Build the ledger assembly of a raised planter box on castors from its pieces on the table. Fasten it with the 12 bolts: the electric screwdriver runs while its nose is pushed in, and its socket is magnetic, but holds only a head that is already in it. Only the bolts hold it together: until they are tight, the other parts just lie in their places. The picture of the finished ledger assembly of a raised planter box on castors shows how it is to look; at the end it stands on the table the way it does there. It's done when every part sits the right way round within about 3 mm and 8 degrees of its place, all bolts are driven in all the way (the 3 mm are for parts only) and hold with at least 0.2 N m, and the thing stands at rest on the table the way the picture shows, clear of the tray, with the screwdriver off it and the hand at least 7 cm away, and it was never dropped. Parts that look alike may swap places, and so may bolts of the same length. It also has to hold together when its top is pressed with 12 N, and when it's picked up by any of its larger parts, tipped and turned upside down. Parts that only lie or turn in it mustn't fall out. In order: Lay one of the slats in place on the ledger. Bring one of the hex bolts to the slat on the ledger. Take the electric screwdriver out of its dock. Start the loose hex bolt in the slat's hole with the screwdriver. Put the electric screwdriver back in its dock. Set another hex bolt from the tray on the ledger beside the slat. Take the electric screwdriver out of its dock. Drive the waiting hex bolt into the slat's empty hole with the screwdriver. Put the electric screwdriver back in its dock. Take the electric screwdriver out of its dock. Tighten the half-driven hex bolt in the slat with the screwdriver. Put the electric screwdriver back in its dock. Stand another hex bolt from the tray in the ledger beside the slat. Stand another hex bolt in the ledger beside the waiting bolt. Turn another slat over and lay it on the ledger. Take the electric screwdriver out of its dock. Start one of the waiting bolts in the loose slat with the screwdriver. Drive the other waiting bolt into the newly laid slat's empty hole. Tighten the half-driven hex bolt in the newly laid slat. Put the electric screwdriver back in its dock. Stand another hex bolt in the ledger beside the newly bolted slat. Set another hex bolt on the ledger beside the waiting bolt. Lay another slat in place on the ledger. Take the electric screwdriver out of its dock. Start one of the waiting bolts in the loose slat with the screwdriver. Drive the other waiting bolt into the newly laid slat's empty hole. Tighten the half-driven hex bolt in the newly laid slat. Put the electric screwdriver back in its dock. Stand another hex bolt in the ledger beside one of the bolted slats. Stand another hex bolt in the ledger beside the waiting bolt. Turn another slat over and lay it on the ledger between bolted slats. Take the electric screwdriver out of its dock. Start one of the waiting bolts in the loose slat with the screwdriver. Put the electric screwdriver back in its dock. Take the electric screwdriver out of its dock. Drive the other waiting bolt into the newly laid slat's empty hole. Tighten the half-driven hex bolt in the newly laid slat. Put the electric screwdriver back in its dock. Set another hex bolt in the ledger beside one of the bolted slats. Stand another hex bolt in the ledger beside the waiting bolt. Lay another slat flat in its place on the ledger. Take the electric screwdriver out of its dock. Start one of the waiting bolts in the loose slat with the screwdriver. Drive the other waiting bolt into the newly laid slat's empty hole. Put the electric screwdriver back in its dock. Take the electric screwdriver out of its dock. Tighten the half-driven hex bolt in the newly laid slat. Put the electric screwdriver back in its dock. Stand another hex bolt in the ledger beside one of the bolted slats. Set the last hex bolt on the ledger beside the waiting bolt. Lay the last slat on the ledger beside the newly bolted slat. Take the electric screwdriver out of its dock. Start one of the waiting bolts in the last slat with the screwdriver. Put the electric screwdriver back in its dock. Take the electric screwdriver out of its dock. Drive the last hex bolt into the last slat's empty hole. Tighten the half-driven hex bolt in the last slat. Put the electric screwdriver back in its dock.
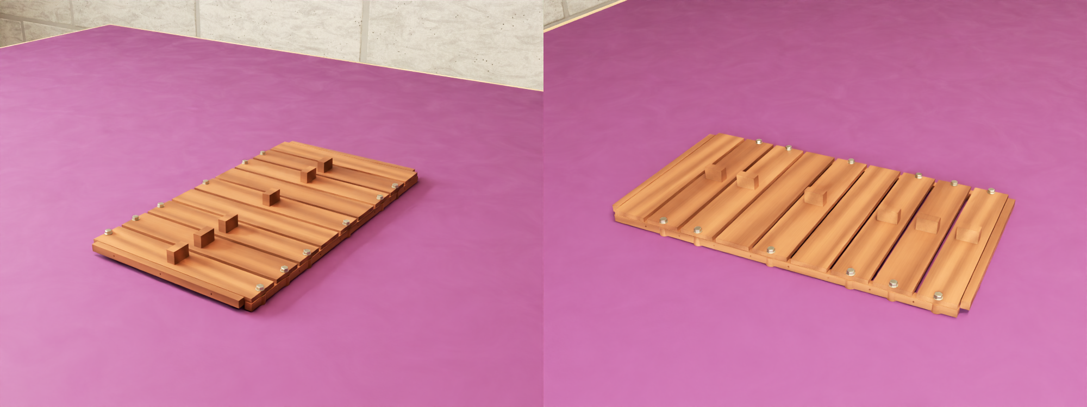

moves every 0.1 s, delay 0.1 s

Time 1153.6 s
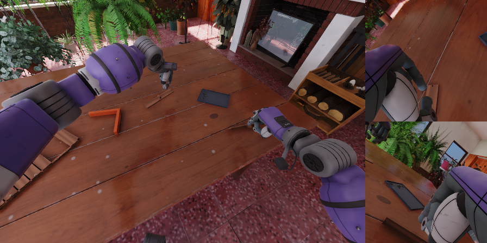C550 R564595335484584552475446580000t521544581i517548625m507544575r490540566e601581221 L486594389500600501476501403004t518467606i518439608m506457574r490460566e431549309 E513550

B507478479
B506480482
B505484485
B505487487
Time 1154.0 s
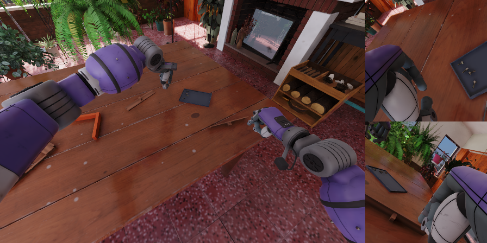C550 R564595335484584552475445580000t521544581i517548625m507544575r490540566e601581222 L486594389500600501476501403004t518467606i518439608m506457574r490460566e431549309 E513550

B504490490
B503492493
B501495496
hold
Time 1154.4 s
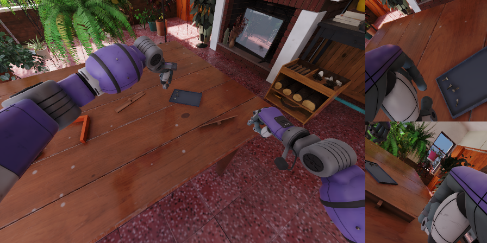C550 R564595335484584552475446580000t521544581i517548625m507544575r490540566e601581221 L486594389500600501476501403004t518467606i518439608m506457574r490460566e431549308 E513550

hold
hold
hold
hold
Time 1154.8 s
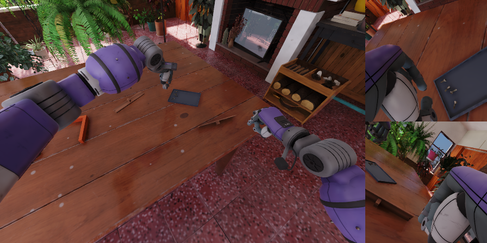C550 R564595335485584552475446580000t521544581i517548625m507544575r490540566e601581222 L486594389500600501476501403004t518467606i518439608m506457574r490460566e431549309 E513550

hold
hold
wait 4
L500498500
L500493500
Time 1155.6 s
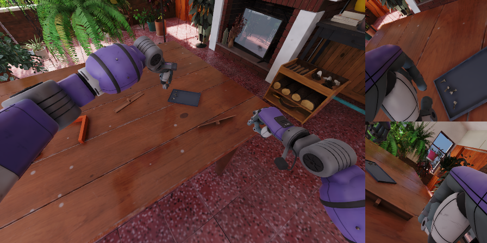C550 R564595335485584552475446580000t521544581i517548625m507544575r490540566e601582222 L486594389500600501476501403004t518467606i518439608m506457574r490460566e431549309 E513550

L500495500
L499510500
L498526500
L497532499
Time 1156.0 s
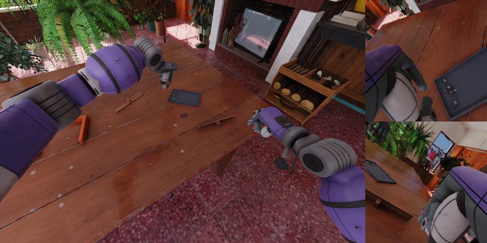C550 R564595335485584552475446580000t521544581i517548625m507544575r490540566e601582222 L486596389500600501476501403004t518467606i518439608m506457574r490460566e431550309 E513550

L497529499
L498522500
L498514501
L499507500
